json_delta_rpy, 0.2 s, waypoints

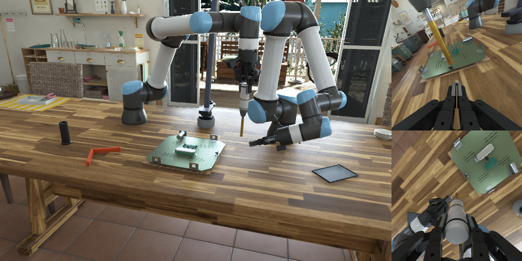R 366 241 1079, 1 0 -100, -67 -74 0, 35. L 374 301 844, -2 -93 -37, -93 16 -33, 2. Camera 1522 347 1338, -90 -24 -37, -26 96 1

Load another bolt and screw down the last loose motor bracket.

{"right": {"position": {"x": 0.1, "y": 0.0, "z": 1.3}, "grip": 0.27}, "left": {"position": {"x": -2.2, "y": -14.9, "z": 2.6}, "rotation": {"roll": -2.0, "pitch": 8.3, "yaw": 3.4}, "grip": 0.00}}
